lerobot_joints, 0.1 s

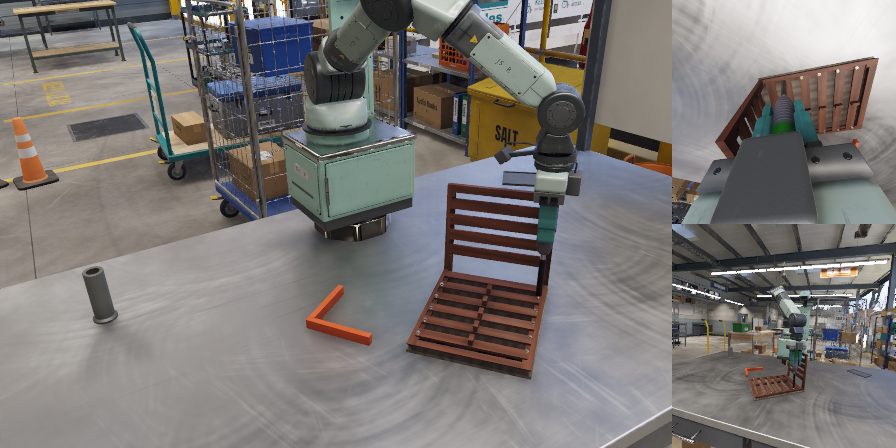R joints 10 54 40 92 -42 50 8, 516 118 166, 1 1 -100, 62 -78 0, 30. Camera 1164 -625 656, -80 40 -44, 47 88 -6
{"j1.pos": 10.3, "j2.pos": 53.7, "j3.pos": 40.3, "j4.pos": 92.0, "j5.pos": -42.3, "j6.pos": 49.7, "j7.pos": 8.1, "grip.pos": 31}

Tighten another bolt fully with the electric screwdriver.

{"j1.pos": 10.1, "j2.pos": 53.3, "j3.pos": 40.2, "j4.pos": 92.0, "j5.pos": -42.3, "j6.pos": 49.8, "j7.pos": 8.2, "grip.pos": 0}
